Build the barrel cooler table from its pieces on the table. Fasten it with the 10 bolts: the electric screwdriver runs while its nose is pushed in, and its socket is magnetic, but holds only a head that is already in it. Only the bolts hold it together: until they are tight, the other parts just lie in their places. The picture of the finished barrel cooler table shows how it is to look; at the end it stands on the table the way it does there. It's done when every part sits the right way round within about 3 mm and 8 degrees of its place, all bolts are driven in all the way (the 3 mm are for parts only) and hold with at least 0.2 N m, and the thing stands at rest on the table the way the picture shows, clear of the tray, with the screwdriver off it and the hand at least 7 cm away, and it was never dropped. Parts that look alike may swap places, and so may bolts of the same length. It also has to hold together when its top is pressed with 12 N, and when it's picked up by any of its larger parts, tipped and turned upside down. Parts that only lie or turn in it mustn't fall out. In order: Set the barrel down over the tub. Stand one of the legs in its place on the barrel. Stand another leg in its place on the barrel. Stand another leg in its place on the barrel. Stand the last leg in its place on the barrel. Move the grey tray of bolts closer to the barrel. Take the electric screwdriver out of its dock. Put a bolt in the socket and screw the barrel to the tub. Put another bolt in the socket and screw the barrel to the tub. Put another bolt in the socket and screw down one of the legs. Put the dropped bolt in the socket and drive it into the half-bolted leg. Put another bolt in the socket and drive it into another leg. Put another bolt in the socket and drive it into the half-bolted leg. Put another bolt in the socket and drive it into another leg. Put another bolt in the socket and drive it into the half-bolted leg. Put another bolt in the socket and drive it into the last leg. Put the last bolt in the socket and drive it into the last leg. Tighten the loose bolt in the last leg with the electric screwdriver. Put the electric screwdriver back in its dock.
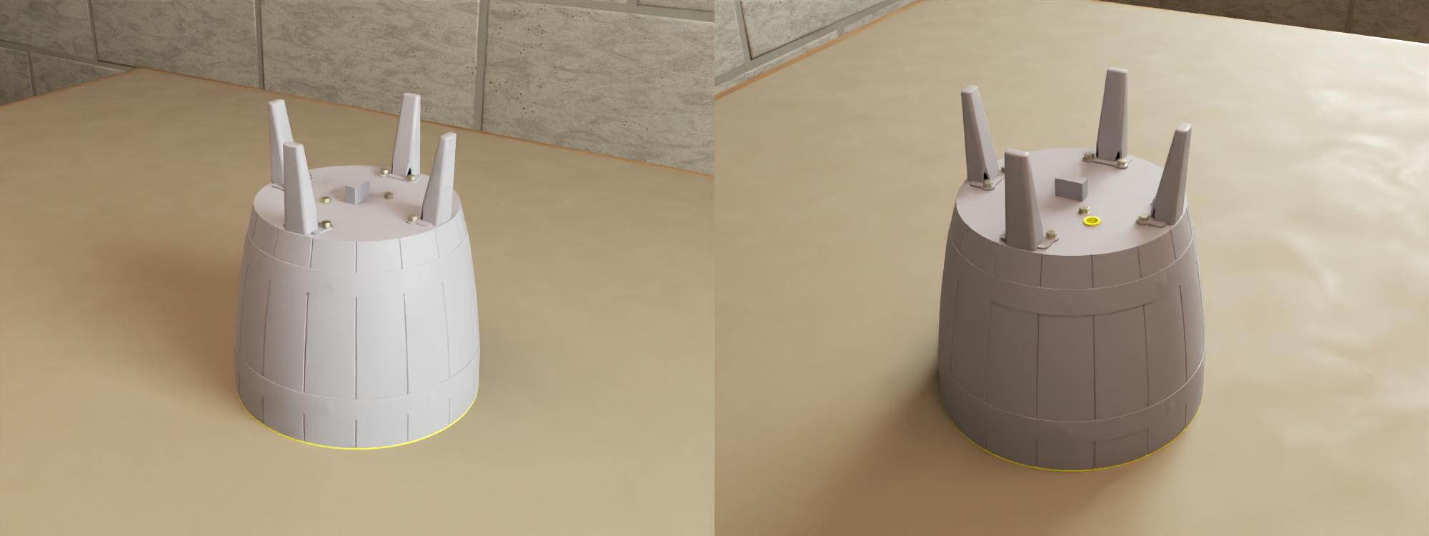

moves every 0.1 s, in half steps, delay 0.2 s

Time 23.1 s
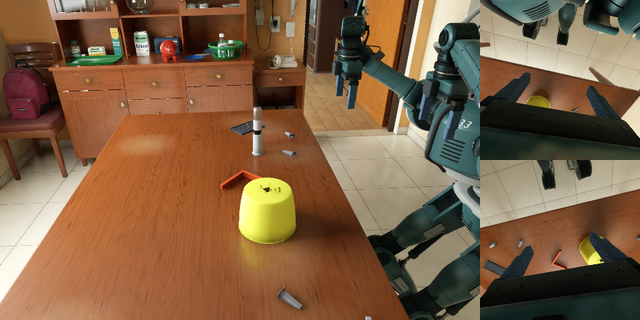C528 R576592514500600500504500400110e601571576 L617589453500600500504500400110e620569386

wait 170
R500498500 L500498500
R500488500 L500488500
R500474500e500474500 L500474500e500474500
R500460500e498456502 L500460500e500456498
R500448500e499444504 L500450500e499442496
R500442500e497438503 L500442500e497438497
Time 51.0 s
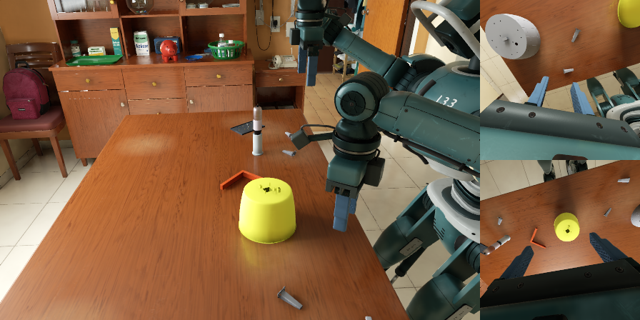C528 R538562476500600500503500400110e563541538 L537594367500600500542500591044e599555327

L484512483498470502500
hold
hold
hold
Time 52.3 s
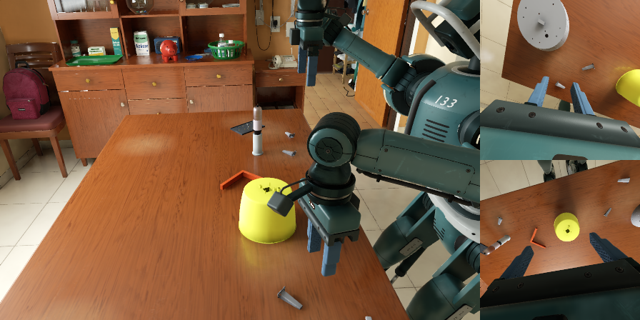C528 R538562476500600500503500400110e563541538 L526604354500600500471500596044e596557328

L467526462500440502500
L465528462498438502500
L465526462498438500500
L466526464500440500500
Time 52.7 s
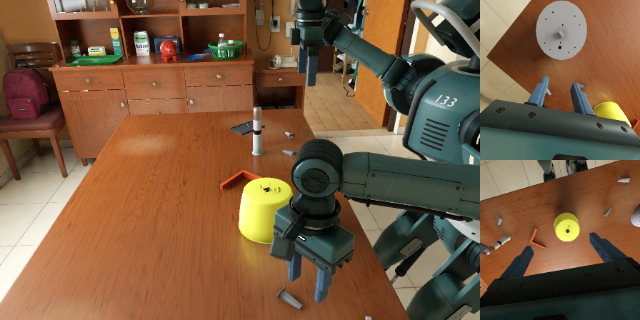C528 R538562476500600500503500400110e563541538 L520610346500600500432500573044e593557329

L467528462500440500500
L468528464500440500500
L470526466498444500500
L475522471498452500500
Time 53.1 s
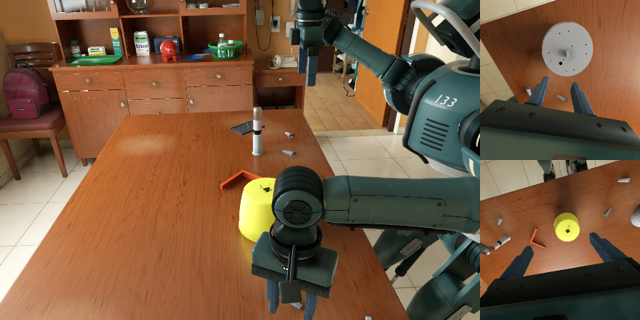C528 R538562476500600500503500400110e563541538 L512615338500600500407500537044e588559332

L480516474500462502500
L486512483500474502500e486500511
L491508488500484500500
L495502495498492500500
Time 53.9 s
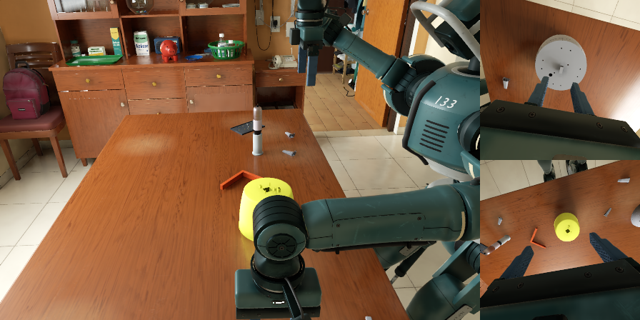C528 R538562476500600500503500400110e563541537 L507620331500600499400500499044e581561336

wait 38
L500504500500500500486
L500514498
L501528496502500500500
L501544494
L499552494
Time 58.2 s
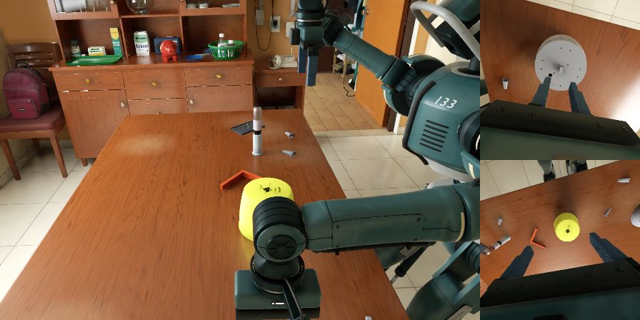C528 R538562476500600500503500400110e563541537 L506622331500600499400500500032e581561336

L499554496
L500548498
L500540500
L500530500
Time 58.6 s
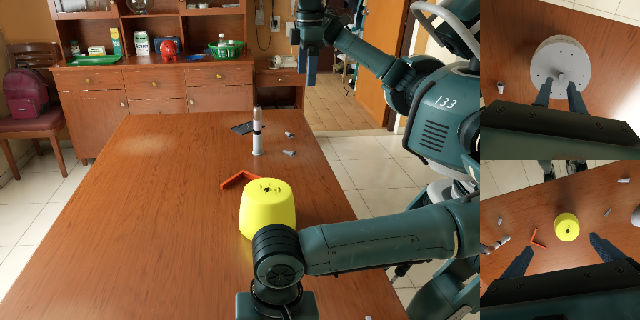C528 R538562476500600500503500400110e563541537 L506632330500600500400500500030e580566336

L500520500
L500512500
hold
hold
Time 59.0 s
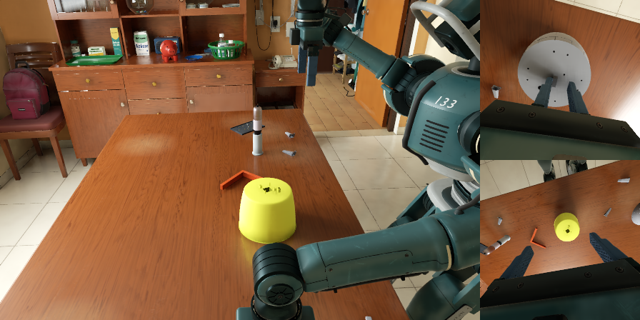C528 R538562476500600500503500400110e563541537 L507638330500600500400500500030e580568336

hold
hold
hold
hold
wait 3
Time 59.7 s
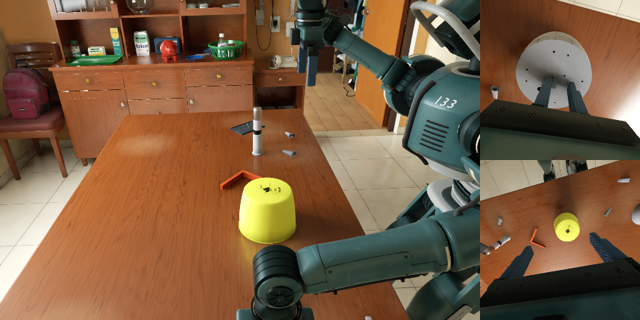C528 R538562476500600500503500400110e563541537 L507639330500600500400500500030e580569336

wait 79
L502500500
L504500499
L508500498
L510500498
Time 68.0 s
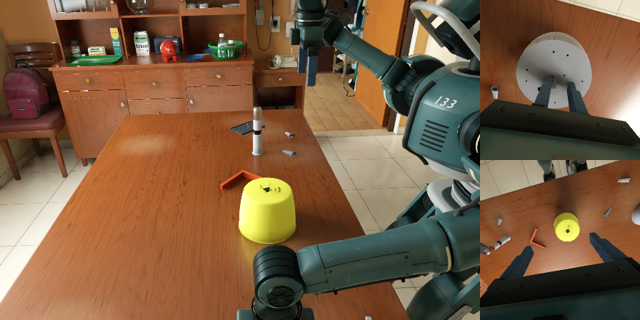C528 R538562476500600500503500400110e563541537 L507639330500600500400500500030e580569335

L510502498
L510502498
L508500500
L508498500
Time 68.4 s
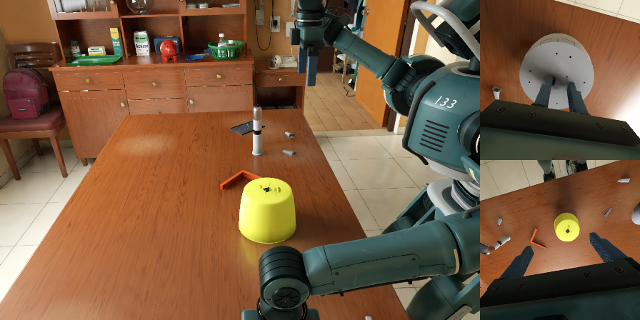C528 R538562476500600500503500400110e563541537 L509639330500600500400500499030e582568334

L504500499
hold
hold
hold
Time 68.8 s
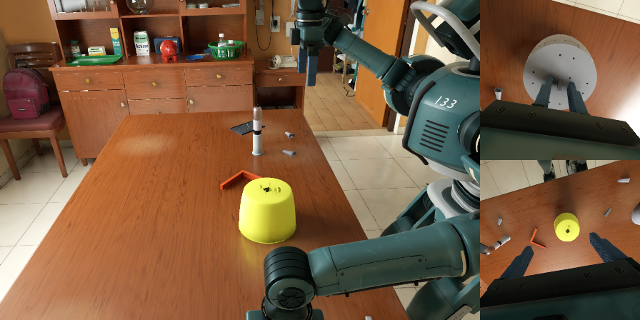C528 R538562476500600500503500400110e563541537 L510639330500600500400500499030e583568333

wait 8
L500500500500500500470
hold
hold
hold
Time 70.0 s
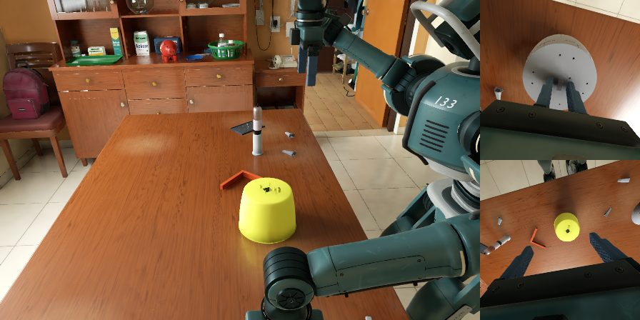C528 R538562476500600500503500400110e563541537 L510639330500600500400500500022e583568333

hold
hold
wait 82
R500504502 L500494500
R500510508e505498513 L500482500
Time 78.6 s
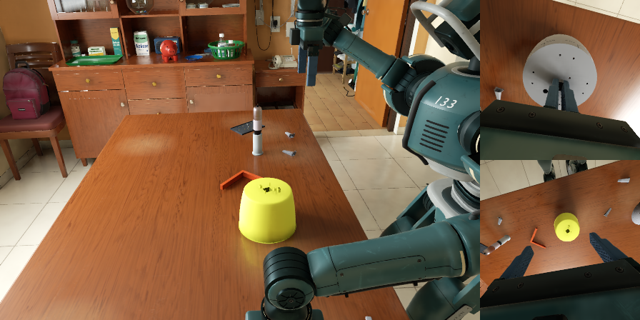C528 R538562476500600500503500400110e563541537 L510639330500600500400500500007e583568333

R500522520e514496528 L500462500
R500538537e524498546 L502436500
R498552549e533500556 L508414500
R496562558e536506562 L515396503
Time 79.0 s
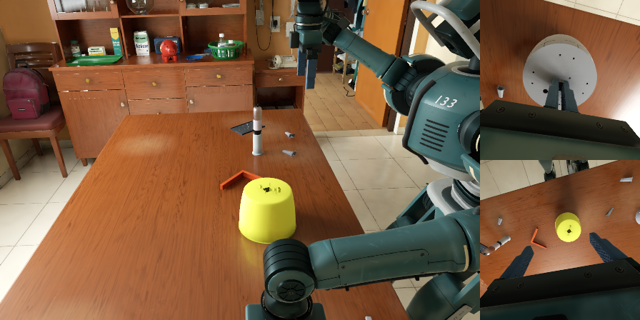C528 R538567480500600500503500400110e566541543 L510632330500600500400500500007e584565333

R498564558 L519390504
R499558551 L520390506
R497546542 L517394504
R499536533 L517396503
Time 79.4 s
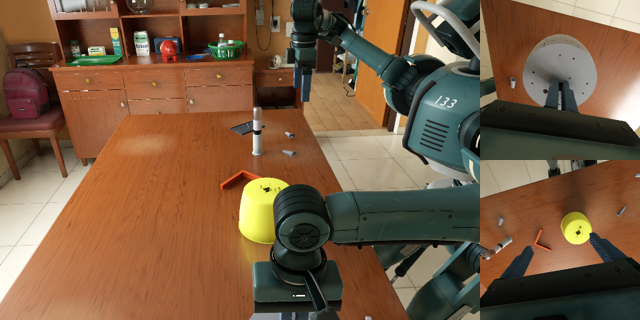C528 R538579491500600500503500400110e571545555 L514610330500600500400500499007e589558332

R499528525 L516402501e506460511
R499520516 L517412503
R498512511 L515426501
L509442502
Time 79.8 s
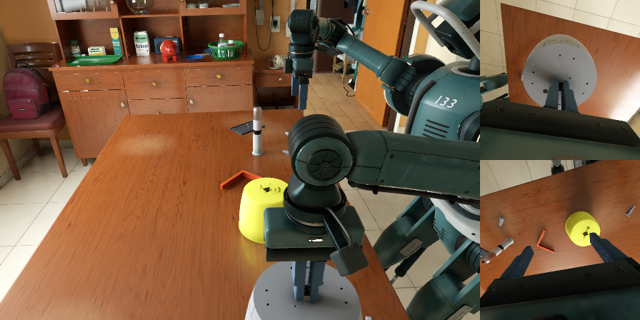C528 R537585497500600500503500400110e573549559 L517591331500600500400500499007e590552333

L504456501
L504470501
L502482502
hold
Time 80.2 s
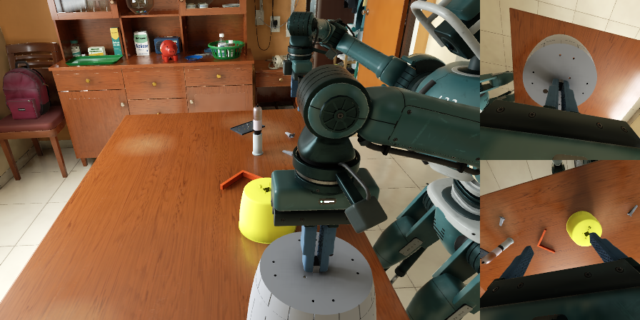C528 R537586498500600500503500400110e574550560 L519579331500600500400500499007e590547335

L500498500
hold
hold
hold
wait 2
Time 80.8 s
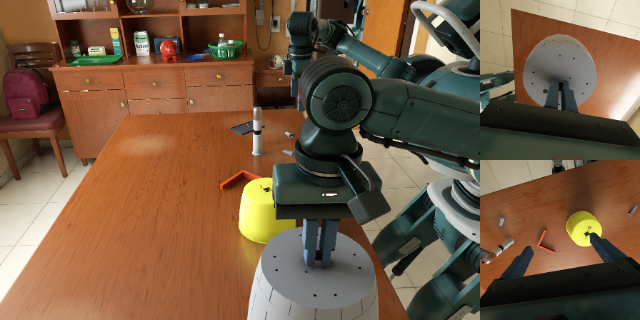C528 R537586497500600500503500400110e574550560 L519579331500600500400500499007e590546336

hold
B500496500
B500492500
R500500502 B500486500
B500482500
B500478500
B500474500
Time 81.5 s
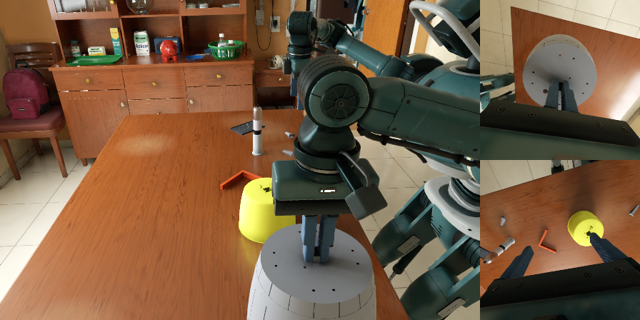C528 R537586501500600500503500400110e573550565 L519579335500600500400500499007e590546341

B500470500
B500467500
B500465500
B501463500
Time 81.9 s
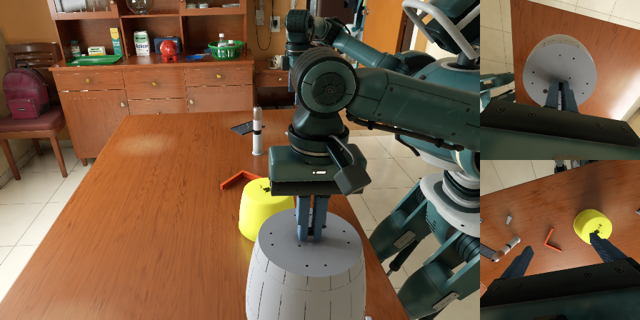C528 R537586511500600500503500400110e573550574 L518579344500600500400500499007e590546349

B501462500
B500462500
B500462500
B500462500
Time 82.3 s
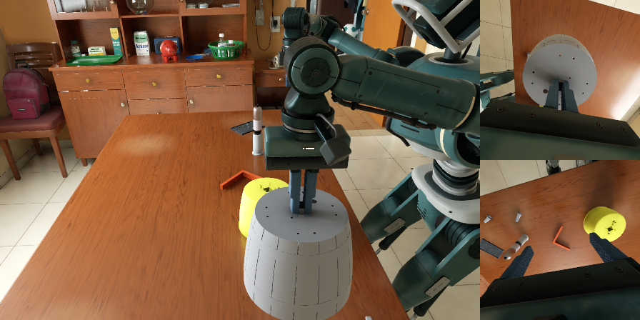C528 R536586528500600500503500400110e572550593 L518579362500600500400500499007e589546369

B500464500
B500466500
B500469500
B500472500
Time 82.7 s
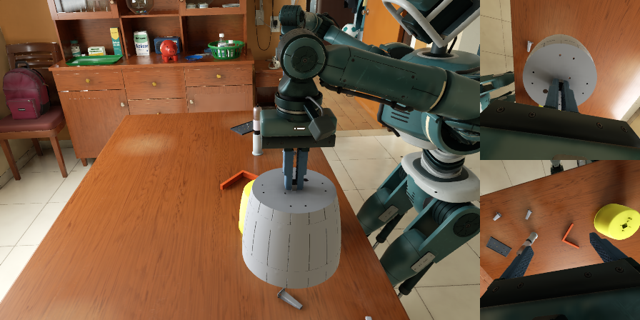C528 R536586542500600500503500400110e572550605 L517579376500600500400500499007e589546380

B500476500
B501480500
B501485500
B500490500
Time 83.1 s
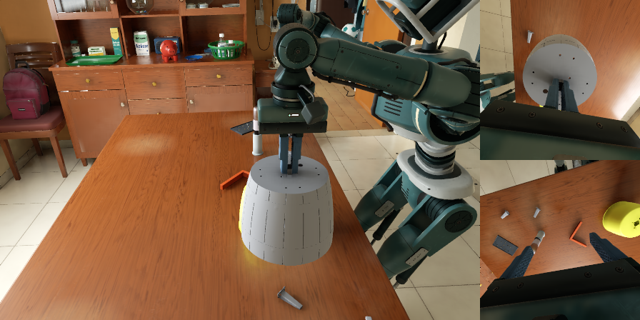C528 R535586556500600500503500400110e572550619 L517579389500600500400500499007e588546394

B500494500
hold
hold
hold
